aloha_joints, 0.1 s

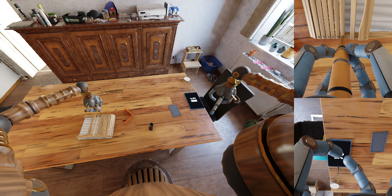R joints 92 83 -101 104 80 -81 -32, 518 -631 318, 0 -1 -100, 70 71 0, 9, tips 0 -15 163, 146 0 158, 0 14 163, -146 0 158. L joints 57 75 -109 90 75 -72 -13, 677 367 177, -2 -1 -100, -63 78 0, 19, tips 0 21 179, 21 -14 177, -12 -18 177, -16 11 176. Torso joints 515. Base. Camera 111 -12 992, 61 -9 -79, -14 -99 0
[0.992, 1.306, -1.902, 1.566, 1.311, -1.254, -0.232, 0.10, 0.000, 0.021, 0.179, 0.021, -0.014, 0.177, -0.012, -0.018, 0.177, -0.016, 0.011, 0.176, 1.603, 1.451, -1.756, 1.816, 1.402, -1.414, -0.552, 0.05, 0.000, -0.015, 0.163, 0.146, 0.000, 0.158, 0.000, 0.014, 0.163, -0.146, 0.000, 0.158, 0.515, 0.000, 0.000, 0.000]

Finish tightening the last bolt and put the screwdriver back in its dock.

[0.991, 1.306, -1.900, 1.561, 1.320, -1.258, -0.237, 0.02, 0.002, 0.008, 0.172, 0.004, -0.008, 0.168, -0.006, 0.000, 0.167, -0.004, 0.006, 0.169, 1.603, 1.451, -1.757, 1.816, 1.402, -1.414, -0.552, 0.05, 0.000, -0.015, 0.163, 0.145, 0.000, 0.158, 0.000, 0.015, 0.163, -0.146, 0.000, 0.158, 0.515, 0.000, 0.000, 0.000]
